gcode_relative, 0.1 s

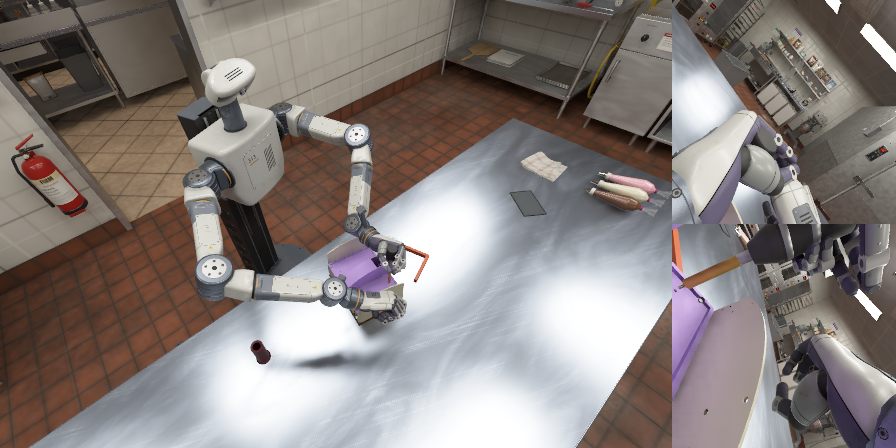R 769 -241 143, 64 -11 -76, 61 68 42, 3, tips 18 34 106, 18 60 108, 7 43 74, -10 40 66, -21 39 59. L 720 -158 268, 50 -87 2, -87 -50 -4, 0, tips 18 -29 123, 22 -41 122, 6 -41 122, -10 -39 74, -22 -37 72. Base. Camera 872 -674 1075, -37 55 -75, 87 49 -7

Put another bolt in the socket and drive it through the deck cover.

T2 G91 G1 X0.0 Y0.0 Z-1.0
